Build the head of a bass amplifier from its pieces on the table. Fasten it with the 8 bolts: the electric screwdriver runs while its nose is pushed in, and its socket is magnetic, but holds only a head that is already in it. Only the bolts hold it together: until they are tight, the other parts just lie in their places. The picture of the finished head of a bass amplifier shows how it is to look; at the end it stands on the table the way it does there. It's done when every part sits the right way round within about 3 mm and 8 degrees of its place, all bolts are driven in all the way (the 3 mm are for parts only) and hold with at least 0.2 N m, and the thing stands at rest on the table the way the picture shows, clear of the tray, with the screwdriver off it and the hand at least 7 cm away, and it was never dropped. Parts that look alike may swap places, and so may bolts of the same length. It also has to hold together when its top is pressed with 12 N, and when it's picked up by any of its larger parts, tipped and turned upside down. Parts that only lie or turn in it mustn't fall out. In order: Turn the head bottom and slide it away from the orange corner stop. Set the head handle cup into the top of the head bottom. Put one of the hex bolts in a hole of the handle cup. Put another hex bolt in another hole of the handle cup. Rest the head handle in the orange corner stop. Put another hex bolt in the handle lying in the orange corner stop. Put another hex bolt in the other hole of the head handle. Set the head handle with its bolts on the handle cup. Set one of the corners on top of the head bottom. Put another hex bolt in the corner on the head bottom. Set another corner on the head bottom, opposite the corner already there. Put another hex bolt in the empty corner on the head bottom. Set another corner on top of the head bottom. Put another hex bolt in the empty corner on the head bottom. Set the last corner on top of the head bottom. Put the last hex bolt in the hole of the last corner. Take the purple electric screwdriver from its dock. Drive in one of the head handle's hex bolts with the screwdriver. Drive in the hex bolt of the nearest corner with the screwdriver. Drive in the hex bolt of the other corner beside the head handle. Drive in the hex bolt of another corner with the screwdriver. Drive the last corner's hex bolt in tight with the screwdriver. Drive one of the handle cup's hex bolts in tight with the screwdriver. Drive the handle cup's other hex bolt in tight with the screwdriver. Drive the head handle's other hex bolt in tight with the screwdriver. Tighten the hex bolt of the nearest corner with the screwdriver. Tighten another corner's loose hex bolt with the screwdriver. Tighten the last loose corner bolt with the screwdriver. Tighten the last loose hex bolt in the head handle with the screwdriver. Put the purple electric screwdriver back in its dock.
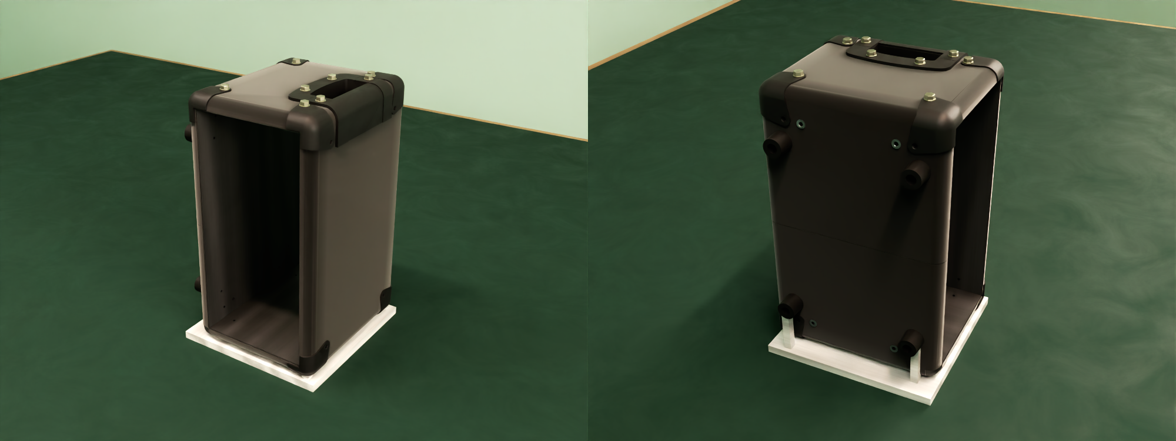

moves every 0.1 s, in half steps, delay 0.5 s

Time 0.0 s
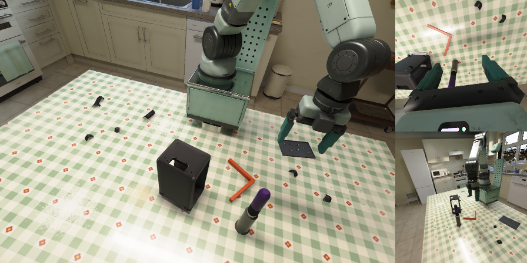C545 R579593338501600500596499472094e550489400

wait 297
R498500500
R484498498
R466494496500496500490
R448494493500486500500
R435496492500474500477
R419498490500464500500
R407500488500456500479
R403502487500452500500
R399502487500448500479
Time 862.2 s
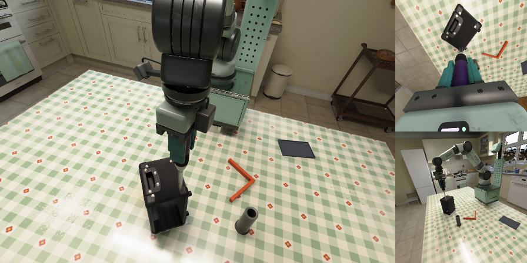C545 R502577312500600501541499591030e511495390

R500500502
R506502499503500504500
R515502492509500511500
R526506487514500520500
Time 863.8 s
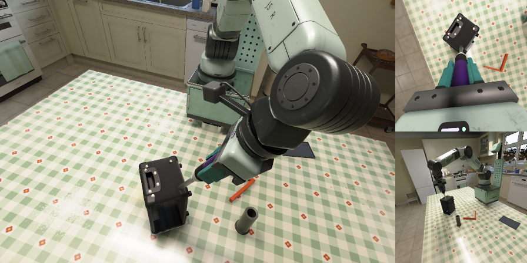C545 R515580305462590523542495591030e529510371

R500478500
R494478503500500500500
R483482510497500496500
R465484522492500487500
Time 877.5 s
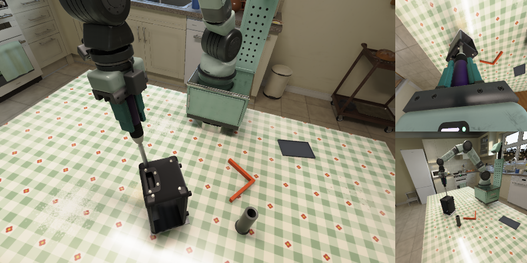C545 R473577331515598491541502591030e500491404

R489508509495500493500
R496504503
R500496500502500500500
R500492500
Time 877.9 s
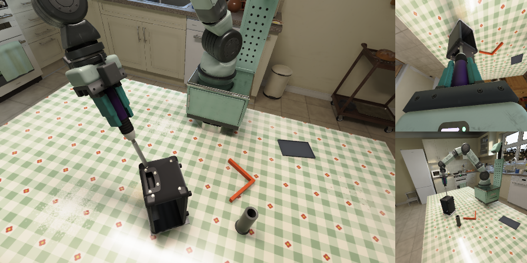C545 R466579336536591478542505591030e488494410

R500484500
R502478502
R506478499501500504500
R511484491505500509500
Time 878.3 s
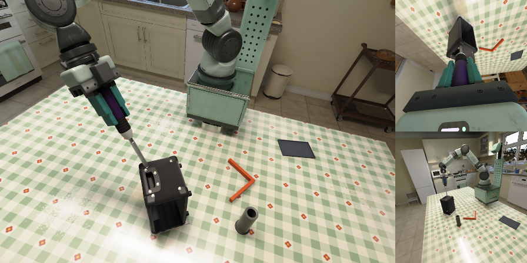C545 R464580337541588475542506591030e484496412

R518486482510500515500
R529486476513500524500
R538484471517500528500
R544482469518500531500
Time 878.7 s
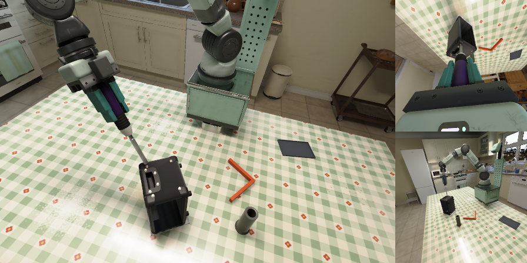C545 R464577337541588476542505591030e485495412

R545484467518500531500
R541490467516502530500
R532496474513502524500
R522496483510500515500
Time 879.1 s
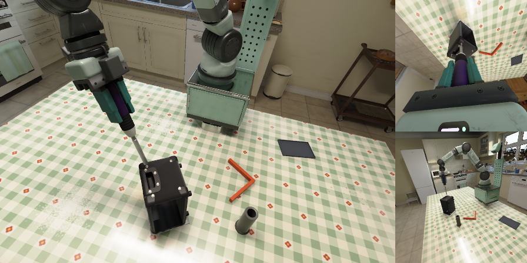C545 R469574333528595483541504591030e492492409

R511496491507500509500
hold
hold
R500498500
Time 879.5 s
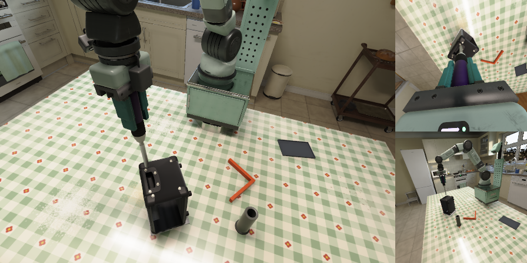C545 R478572326506600496542501591030e502491403

hold
hold
hold
hold
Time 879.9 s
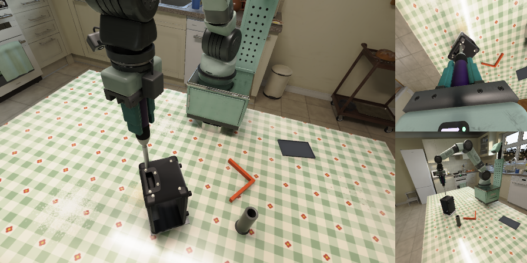C545 R480572324500600500542500591030e505491399

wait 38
R496508501
R490518503
R490520503
hold
hold
hold
R500498500
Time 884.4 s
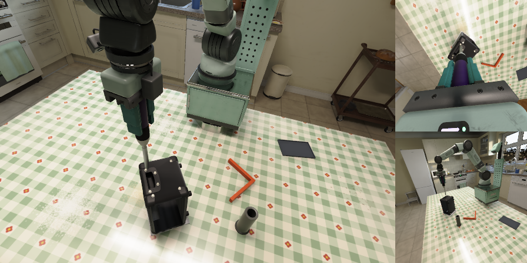C545 R480573324500600500541500591030e505491399

hold
R498500500
R498504500
R500508500
R500510500
R500510500
R500508498
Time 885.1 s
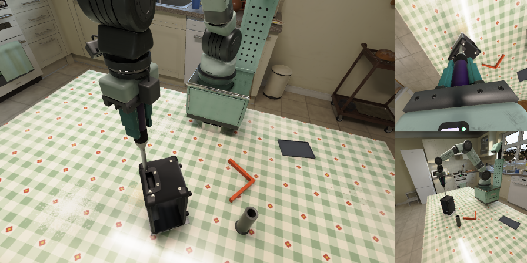C545 R479575325500600500542500591030e504492399

hold
hold
R500508500
hold
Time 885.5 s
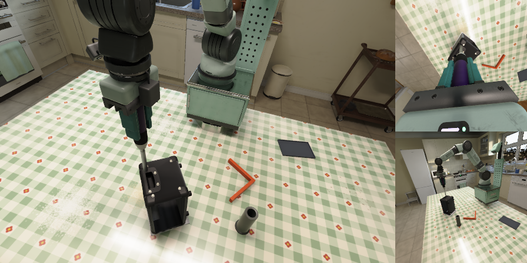C545 R478576325500600500541500591030e504492398

hold
hold
hold
hold
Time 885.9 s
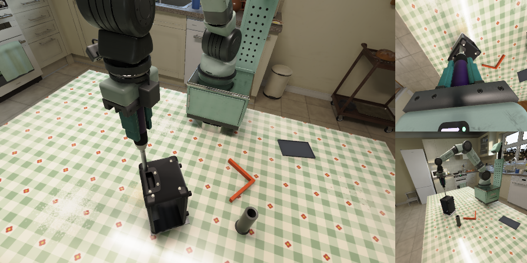C545 R478576324500600500541500591030e504493398

hold
hold
hold
hold
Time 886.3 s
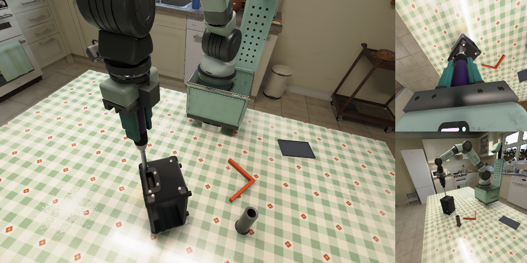C545 R478577324500600500541500591030e504493398

hold
hold
R500506500
hold
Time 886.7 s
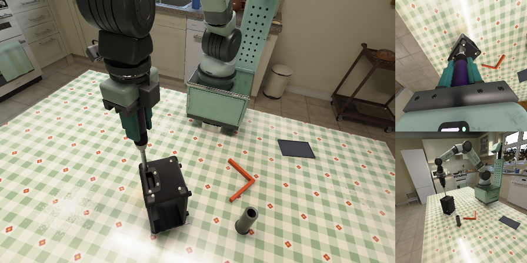C545 R478577324500600500541500591030e504493398

hold
hold
hold
hold
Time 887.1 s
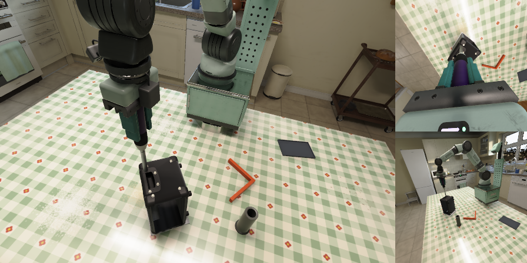C545 R478577324500600500541500591030e504493398

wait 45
R500504502
R500502502
R500500502
R500500502
R493500507497500494500
R482500512492500487500
R473504519489500478500
R469506520485500474500
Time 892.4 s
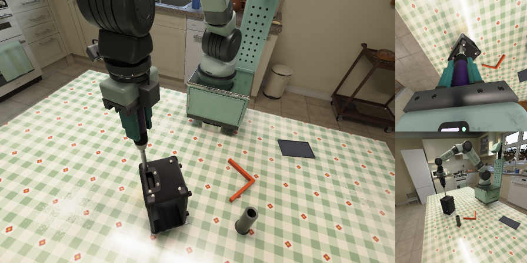C545 R478576325500600500541500591030e504492398

R467510522484500470500
R465512520484500470500
R467514518483500472500
R471516518485500474500
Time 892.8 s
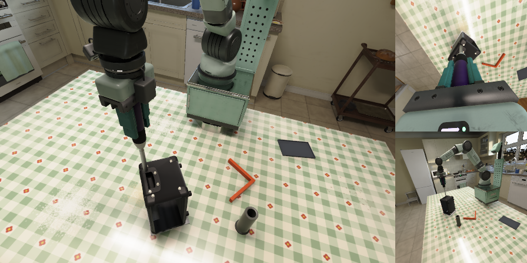C545 R477576326505600496541501591030e502492401

R480514514488500480500
R485512510492500487500
R494506503497498494500
R498500502
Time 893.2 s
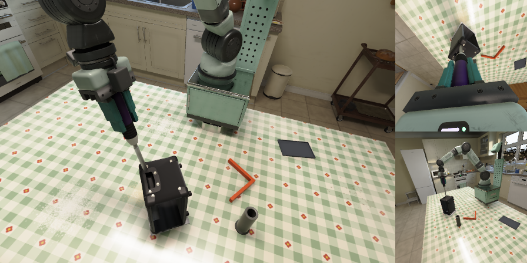C545 R469578330526595484542504591030e492493406

R502494500
R500490500
R500480498
R502474498
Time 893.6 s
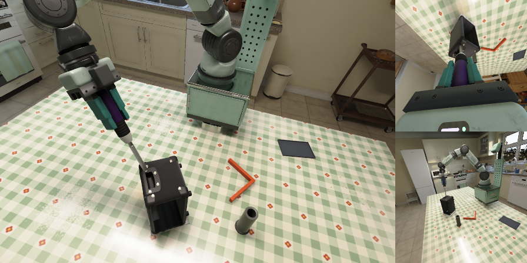C545 R464580334540588475543506590030e483497410

R510468497
R521468495
R546470490506500503500
R571478483512500504500
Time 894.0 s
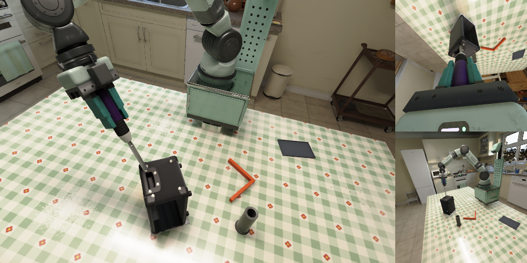C545 R464579334541588475542506590030e483497410

R585490479513498508500
R594502474515498508500
R594508474515500510500
R598512472513500510500
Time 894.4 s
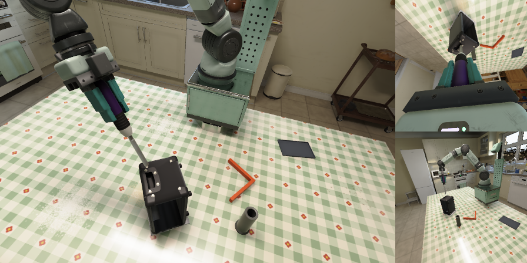C545 R466573333541588475542506590030e486495411

R598516474513498512500
R596520476512498514500
R596520476510500513500
R594522478508500513500
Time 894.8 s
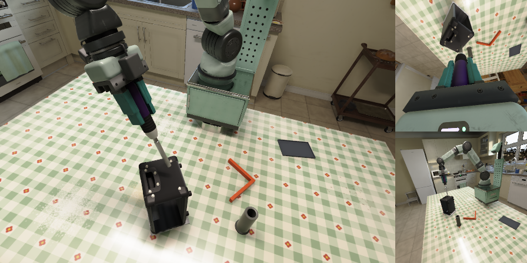C545 R483571329537592484542499591030e495491408

R589524479506500513500
R585522479504500515500
R586524477504502515500
R588526475504502515500
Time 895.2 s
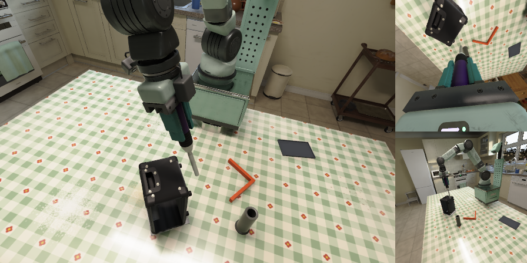C545 R504575323528596494541494591030e504490402

R588532477502500514500
R583538478500500514500
R579546480500500514500
R569550485498502512500
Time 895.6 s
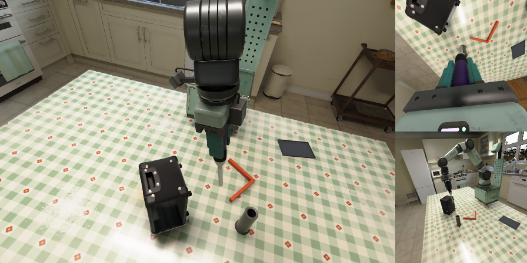C545 R524580318518598499542494590030e514492395

R548552488
R521552491500500502500
R503558494
R499562496
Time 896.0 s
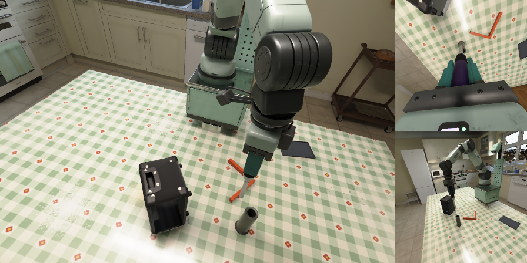C545 R542587313507600500543497590030e524496386

R498562498
R498562500
R500550500
R504536501
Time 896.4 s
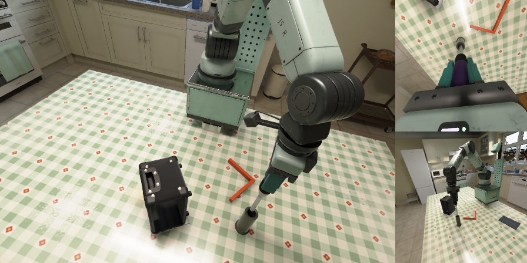C545 R553599310501600500544499590030e531501379

R504518501
hold
hold
R500498500
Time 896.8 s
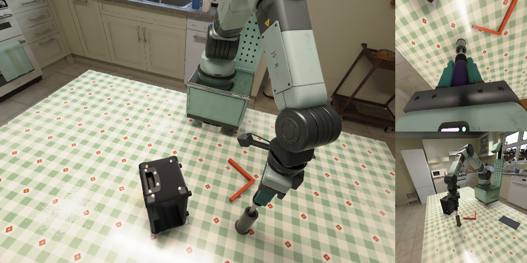C545 R552613310501600500544499590030e531507373

hold
hold
R500506500
R500520498
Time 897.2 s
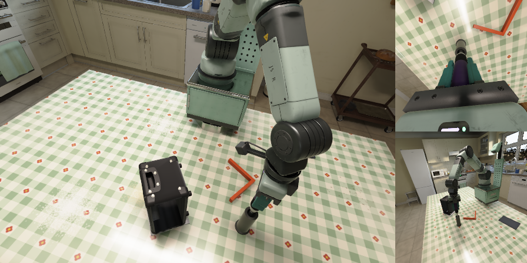C545 R553618310501600500544499590030e532510371

R502528498
R502518498
R502506498
hold
R500498500
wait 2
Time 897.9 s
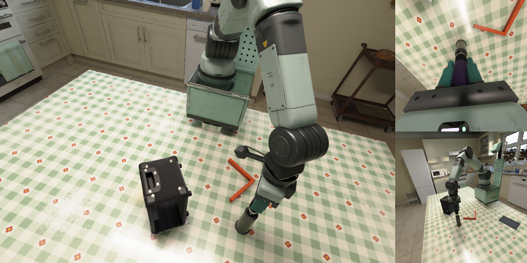C545 R553622310501600500544499590030e532512370

R500502500
R500508500
R500512500
R502510500
R502510502
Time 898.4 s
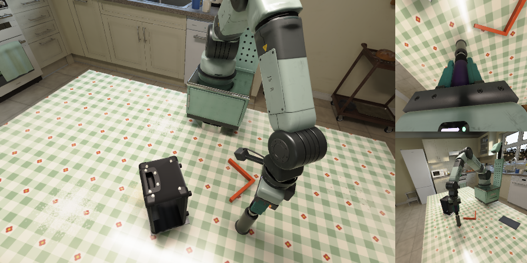C545 R553623309501600500544499590030e532512369

R500510502
R500508500
R500506500
R500498500
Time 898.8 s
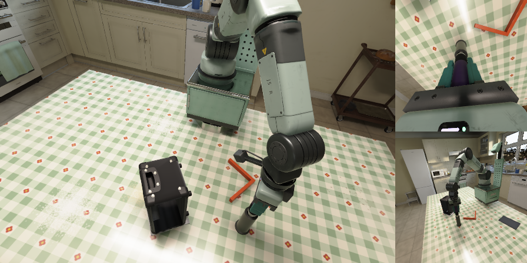C545 R553625309501600500544499590030e532513369

hold
hold
hold
hold
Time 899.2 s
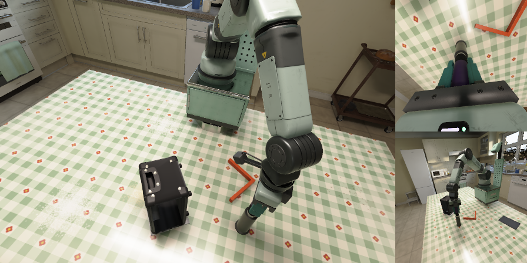C545 R553626309501600500544500590030e533514368

hold
hold
R502500500500500500526
hold
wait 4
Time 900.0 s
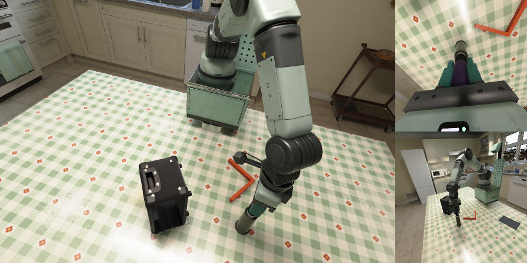C545 R553626309501600500544499590030e533514368

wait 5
R500488500
R500470500
R498448500
R498434500
R498424502
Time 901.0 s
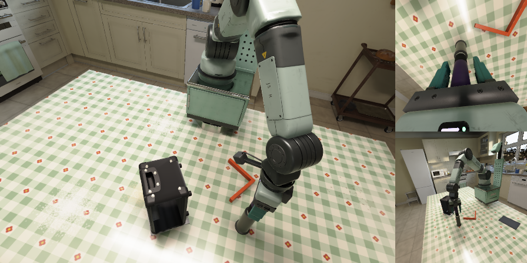C545 R553626310501600500544499590056e533514368

R500424502
R500416498
R502410496
R502414496
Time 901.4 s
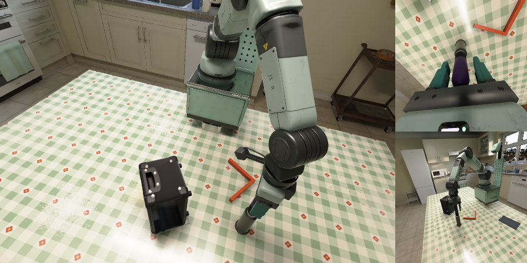C545 R553620310501600500544499590056e532511370

R500422498
R500442500
R500460500
R500478500
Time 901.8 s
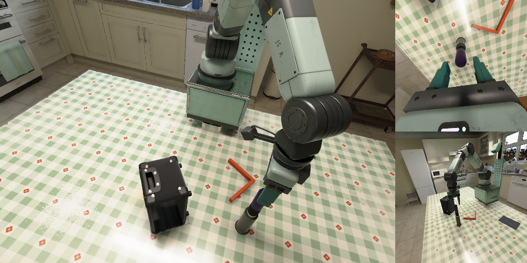C545 R553604310501600500544500590056e531503377

hold
hold
hold
hold
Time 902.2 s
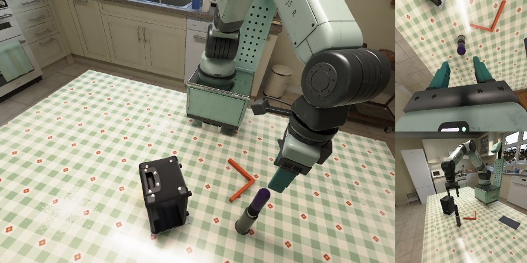C545 R553587309501600500544500590056e531499382

hold
hold
hold
hold
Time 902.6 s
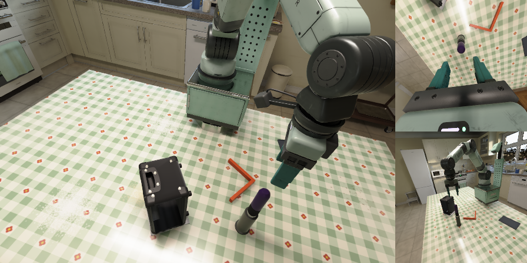C545 R553584309501600500544499590056e531498383

hold
hold
hold
hold
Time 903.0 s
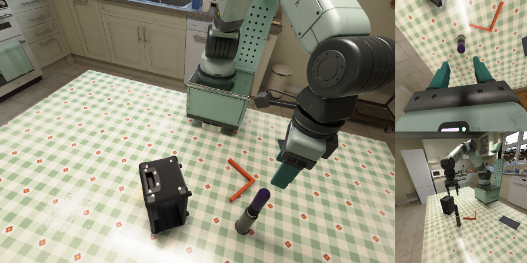C545 R553584309501600500544499590056e531498383

hold
hold
hold
hold
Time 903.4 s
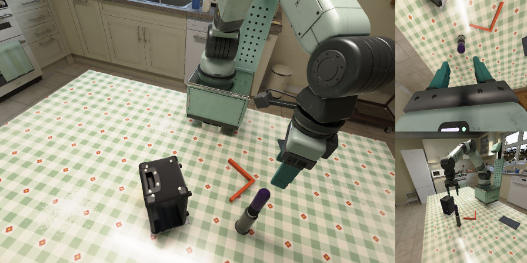C545 R553584309501600500544499590056e531498383

done
